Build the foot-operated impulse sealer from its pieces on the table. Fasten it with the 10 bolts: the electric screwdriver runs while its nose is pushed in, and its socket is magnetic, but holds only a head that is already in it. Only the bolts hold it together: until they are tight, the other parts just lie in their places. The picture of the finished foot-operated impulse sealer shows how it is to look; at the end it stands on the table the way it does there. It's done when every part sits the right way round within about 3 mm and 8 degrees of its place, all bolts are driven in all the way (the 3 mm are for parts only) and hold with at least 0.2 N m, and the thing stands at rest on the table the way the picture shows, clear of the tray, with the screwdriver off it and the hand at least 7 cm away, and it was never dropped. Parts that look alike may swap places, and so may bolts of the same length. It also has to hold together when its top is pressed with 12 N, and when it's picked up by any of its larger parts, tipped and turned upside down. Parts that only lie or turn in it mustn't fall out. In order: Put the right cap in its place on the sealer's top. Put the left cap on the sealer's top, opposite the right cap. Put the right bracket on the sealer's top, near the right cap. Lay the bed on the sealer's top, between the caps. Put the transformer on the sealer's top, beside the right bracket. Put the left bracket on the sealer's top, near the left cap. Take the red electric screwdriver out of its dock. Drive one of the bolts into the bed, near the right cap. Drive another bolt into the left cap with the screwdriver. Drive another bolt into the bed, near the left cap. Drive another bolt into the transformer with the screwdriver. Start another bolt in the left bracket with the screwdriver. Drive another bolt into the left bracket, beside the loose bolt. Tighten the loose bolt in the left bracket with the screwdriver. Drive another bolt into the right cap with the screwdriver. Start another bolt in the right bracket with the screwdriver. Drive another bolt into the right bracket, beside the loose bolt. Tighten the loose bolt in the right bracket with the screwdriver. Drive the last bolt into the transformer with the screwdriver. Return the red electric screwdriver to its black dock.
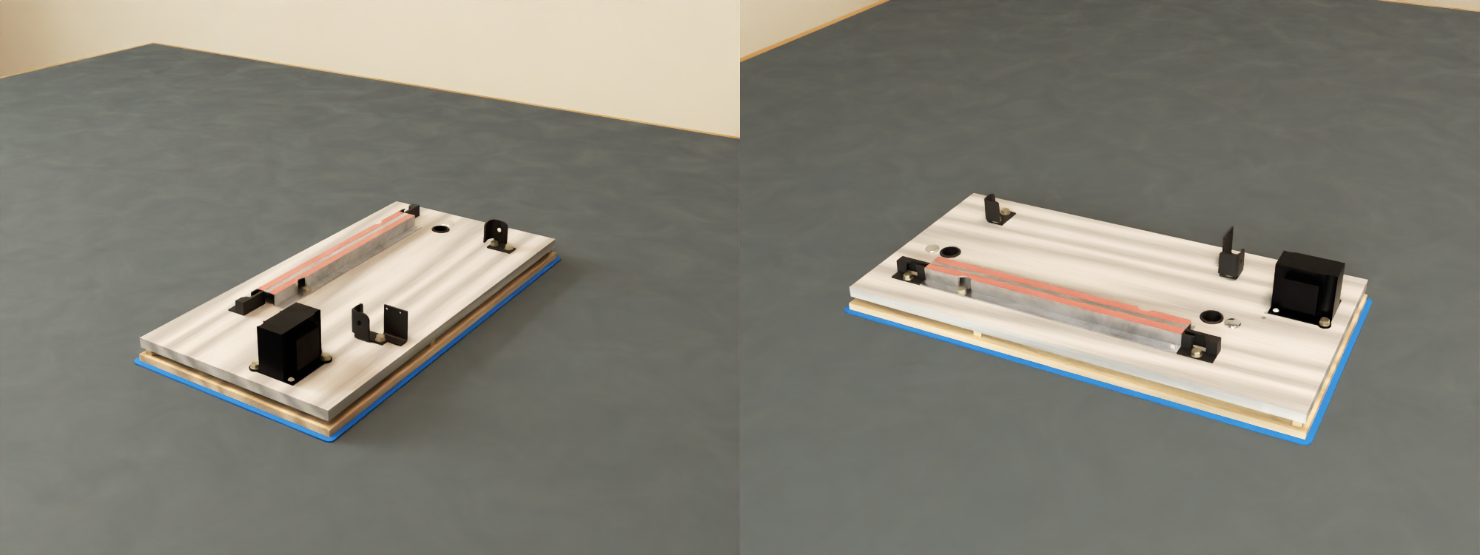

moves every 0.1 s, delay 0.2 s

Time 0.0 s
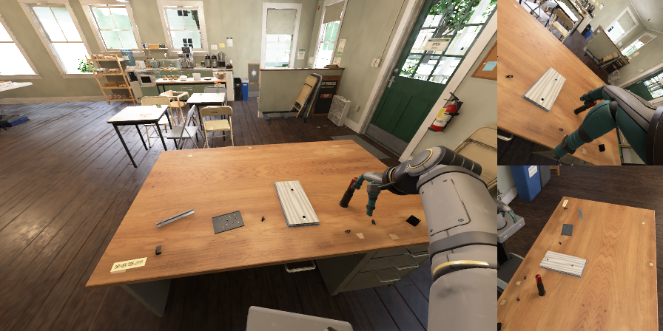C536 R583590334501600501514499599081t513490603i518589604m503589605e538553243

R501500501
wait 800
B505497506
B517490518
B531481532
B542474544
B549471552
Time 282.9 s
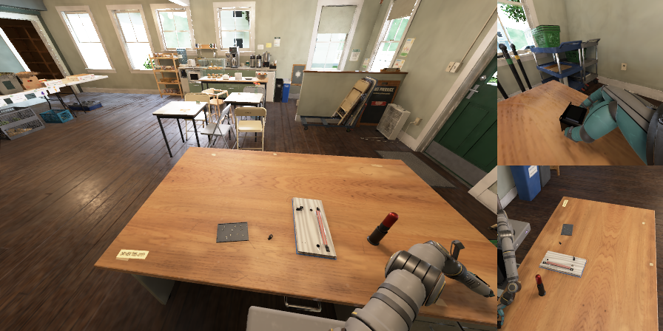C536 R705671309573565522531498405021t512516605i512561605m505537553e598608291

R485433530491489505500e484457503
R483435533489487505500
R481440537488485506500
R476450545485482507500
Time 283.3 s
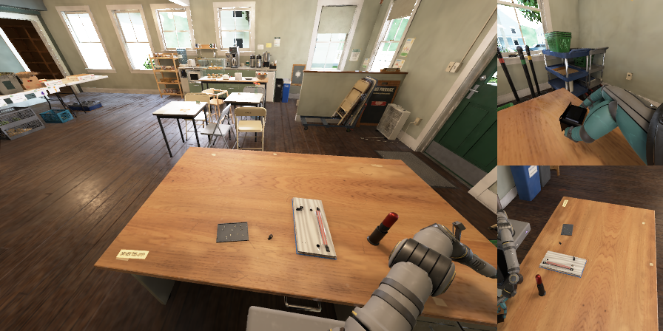C536 R701652317567570524541491409021t512516605i512561605m505537553e594596292

R471460552483479507500
R466470557481477507500
R462477559480475507500
R459483559479474507500
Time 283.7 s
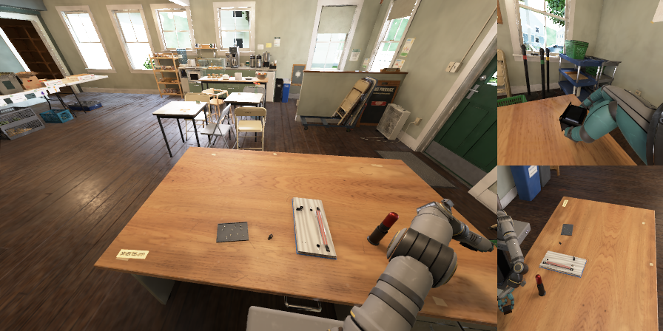C536 R693639331557579524559481422021t512516605i512561605m505537553e589588293

R457490559478474507500
R454494558478473506500
R452497557477473505500
R450498555477472504500
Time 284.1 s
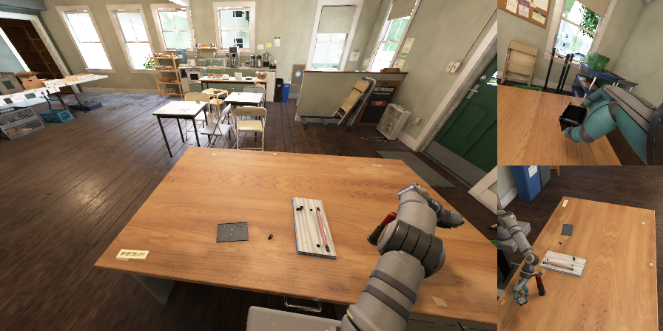C536 R678636351544588518581470449021t512516605i512561605m505537553e584586296

R448500554477472503500
R446503552478472502500
R445507549478472502500
R443512546478472501500
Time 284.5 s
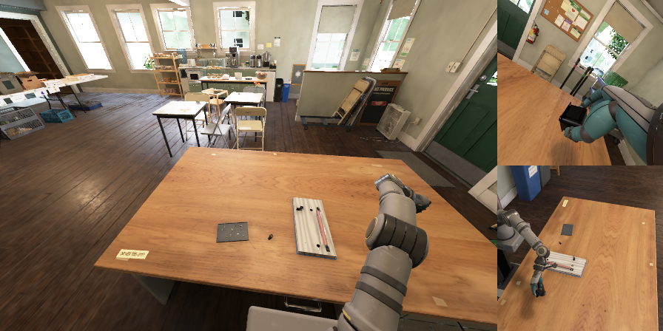C536 R665636364538592509591465478021t512516605i512561605m505537553e579586300

R442516544478472500500e479501514
R440519542478472499500
R439521540478472499500
R438522537478472498500
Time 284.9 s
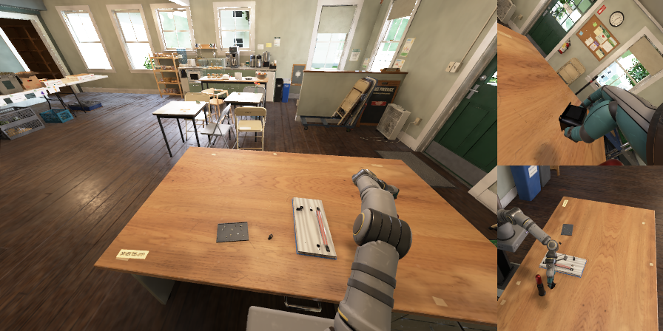C536 R648640378537593498592464513021t512516605i512561605m505537553e573586304

R437522535478471497500
R437522533478471496500t501520495
R436523532479471495500
R435524530479471494500
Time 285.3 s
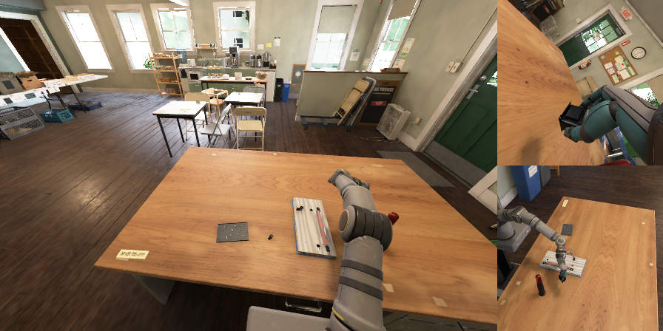C536 R630647388541590488583468546021t512516605i512561605m505537553e567587308

R434525528479471493500
R433525526480471492500
R432526524480471492500
R432527522481471491500
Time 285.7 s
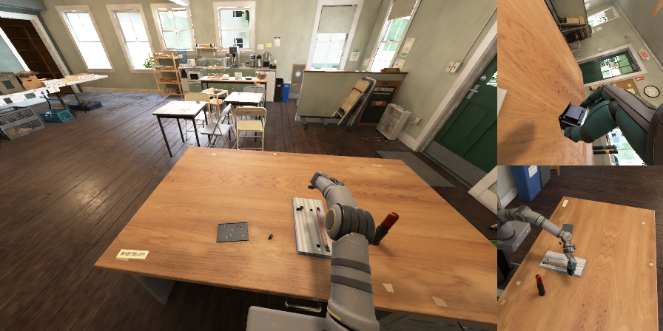C536 R611654397551584483563477574021t513516605i512561605m505537553e561590311

R432528520481471490500
R436527517483473490500e472514510
R443525514485476491500
R453522510488480492500
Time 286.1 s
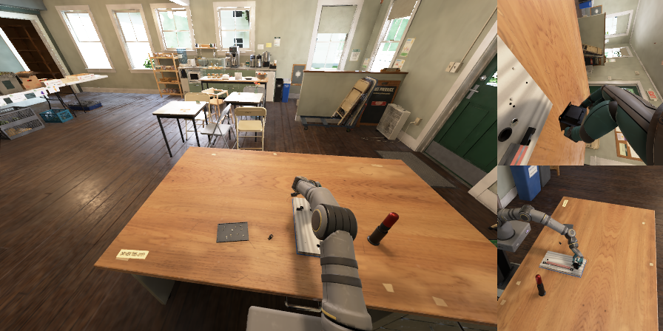C536 R591662403564575484536489593021t513516605i512561605m505537553e553594314

R463520507490484494500
R474518505493489495500
R484515504496493497500
R491512502498496498500
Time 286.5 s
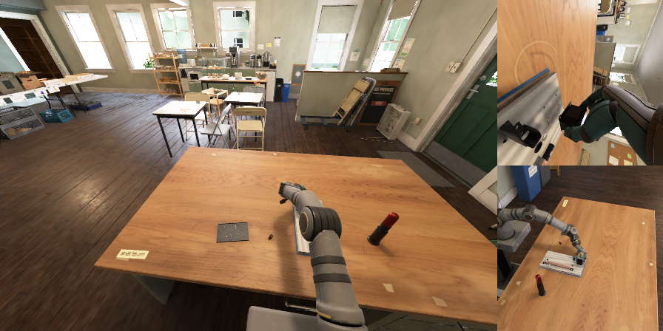C536 R579669406572568489518498598021t513516605i512561605m505537553e548598316

R497508501t500520495
R499505500
hold
hold
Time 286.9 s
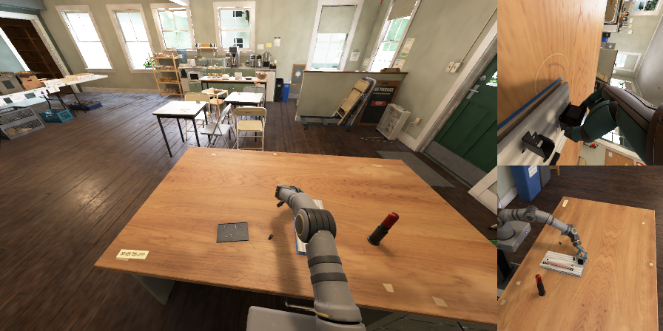C536 R577672406574567490514499599021t512516605i512561605m505537553e546600317

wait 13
R500499499500500502500
R500499499499499504500
hold
R501499499
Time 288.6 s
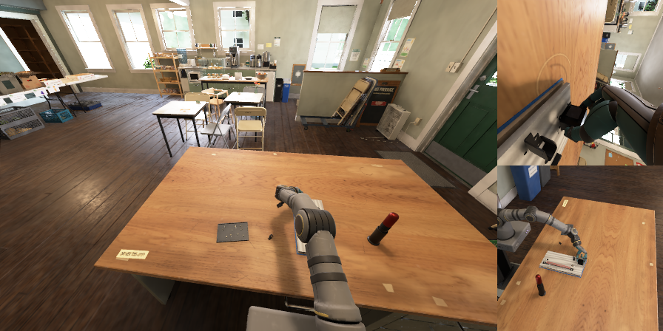C536 R576673407573567490514499599021t512516604i512561605m505537553e547600317

R501500499500500502500
hold
hold
hold
